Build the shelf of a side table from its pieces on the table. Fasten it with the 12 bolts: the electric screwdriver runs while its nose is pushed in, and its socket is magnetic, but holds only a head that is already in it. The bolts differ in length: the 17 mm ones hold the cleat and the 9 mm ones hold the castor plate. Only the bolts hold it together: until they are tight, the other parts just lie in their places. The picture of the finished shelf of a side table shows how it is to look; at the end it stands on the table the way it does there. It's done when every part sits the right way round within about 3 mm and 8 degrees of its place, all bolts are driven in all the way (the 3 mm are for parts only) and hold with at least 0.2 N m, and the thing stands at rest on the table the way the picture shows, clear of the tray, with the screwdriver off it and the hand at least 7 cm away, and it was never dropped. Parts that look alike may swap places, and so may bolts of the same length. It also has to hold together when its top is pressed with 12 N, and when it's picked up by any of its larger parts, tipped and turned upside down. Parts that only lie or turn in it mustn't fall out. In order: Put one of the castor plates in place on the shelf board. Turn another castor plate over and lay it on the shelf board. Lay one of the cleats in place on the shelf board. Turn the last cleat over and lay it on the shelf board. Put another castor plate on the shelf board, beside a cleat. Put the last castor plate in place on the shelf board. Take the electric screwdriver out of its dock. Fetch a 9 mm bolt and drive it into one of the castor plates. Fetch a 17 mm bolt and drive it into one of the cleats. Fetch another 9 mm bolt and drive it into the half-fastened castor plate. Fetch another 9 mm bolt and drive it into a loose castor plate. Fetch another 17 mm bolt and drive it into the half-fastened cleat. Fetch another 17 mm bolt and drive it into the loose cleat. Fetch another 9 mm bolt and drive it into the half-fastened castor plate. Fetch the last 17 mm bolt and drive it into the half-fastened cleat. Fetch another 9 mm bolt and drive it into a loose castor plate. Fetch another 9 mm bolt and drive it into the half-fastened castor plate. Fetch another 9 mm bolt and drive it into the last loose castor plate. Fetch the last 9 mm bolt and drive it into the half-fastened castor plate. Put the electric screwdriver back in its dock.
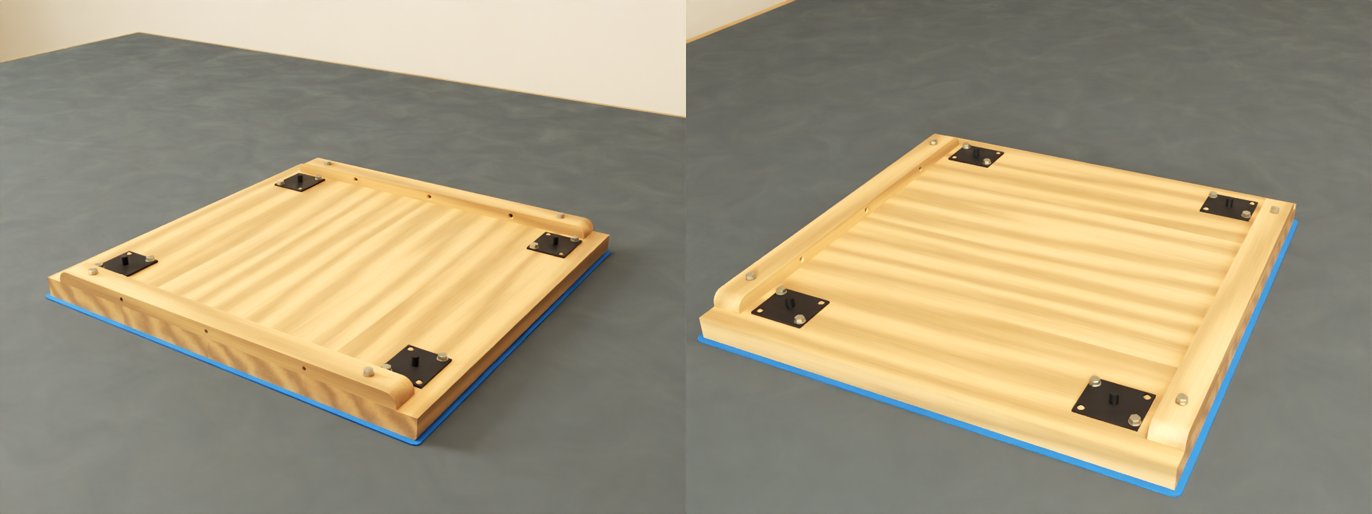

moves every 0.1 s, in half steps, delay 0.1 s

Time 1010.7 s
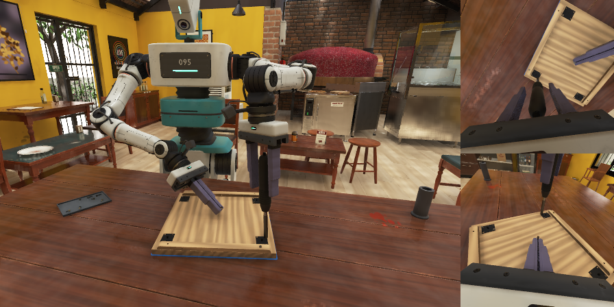C518 R491595419567557453443499418001e380543487 L516572398503600496445505584062e553503464

L500510500
L500508498
L500504498
hold
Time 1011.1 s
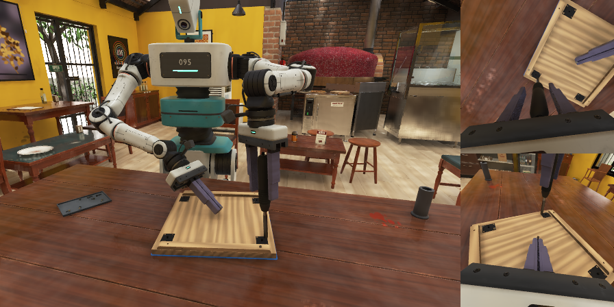C518 R491595419568557453444499417001e379543487 L516574398503600496445505584062e553504464

hold
hold
hold
hold
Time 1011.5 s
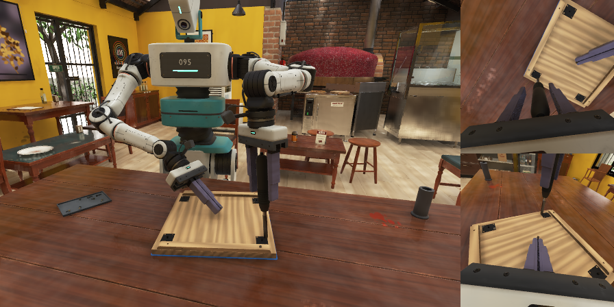C518 R491595419568557453444499417001e379543487 L516574398503600496445506584062e553504464

hold
R502500502 L502500502
R505500505 L507500507500498500500 B502500497
R508500511500498500500 L510500512 B504500493
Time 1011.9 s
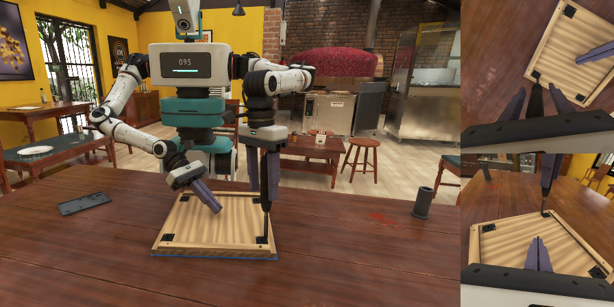C518 R491596419568557453444499417001e380543487 L516574398503600496445506584062e553504464

R511500514 L513502516502498500500 B506500488
R515500518500498500500 L516502521502496500500 B507500485
R520500521500496500500e508500499 L523500526500496500500 B509500482
R527500526500494500500 L532500529500496500500 B510500481
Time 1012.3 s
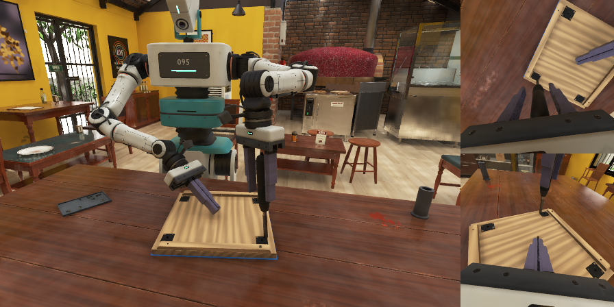C518 R489595418567557452442499419001e378544488 L514574398504600496446505584062e554504461

R531500527500494500500 L536500530500494502500 B510500480
R533502527500494500500 L537500534500492502500 B510500481
R533500525500492500500 L539500534500492500500 B509500483
R531500523500492500500 L538502528502494500500 B507499485
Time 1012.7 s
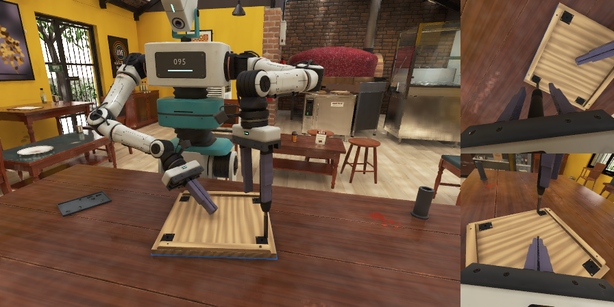C518 R487595418566557451441499420001e377545488 L512574396503600495448505585062e557503457

R529500517500494500500 L533500523502494500500 B506499488
R525500514500496500500 L528498519 B504500492
R520500509500496500500 L524500512500496500500
R517500505500496500500 L522502508500496500500
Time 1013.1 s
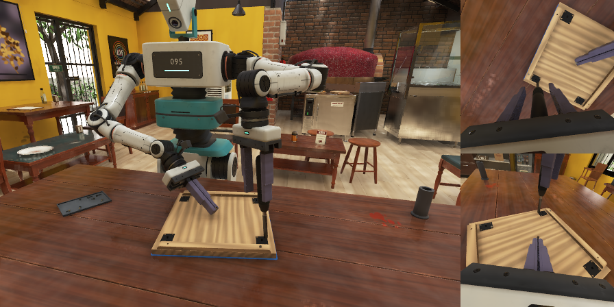C518 R488596418567557451441499419001e377546488 L513574397503600496447505585062e560503455

R513500504 L516500507
R507500503500498500500 L509500504500498500500
hold
hold
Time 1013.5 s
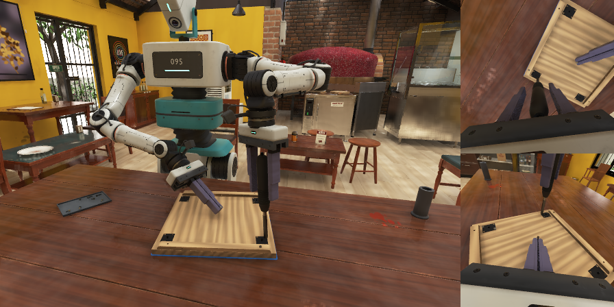C518 R491596419568557453443499418001e379545487 L516574398503600495445505583062e563503457

hold
hold
hold
hold
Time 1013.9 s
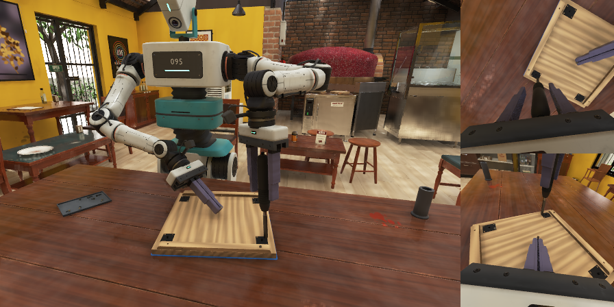C518 R491595419568557453443499418001e379545487 L516574398503600496445505583062e563503457

hold
hold
hold
hold
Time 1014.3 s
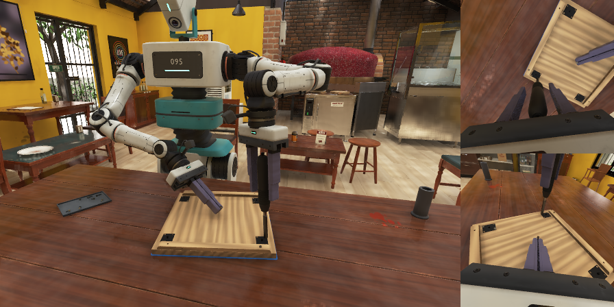C518 R491595419568557453443499418001e379545487 L516574398503600496445505583062e563503457

hold
hold
hold
hold
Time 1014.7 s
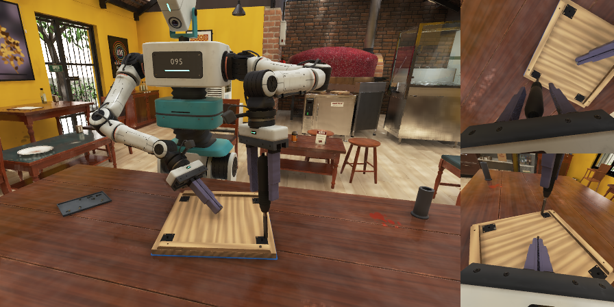C518 R491595419568557453443499418001e379545487 L516574398503600496445505583062e563503457

hold
hold
hold
hold
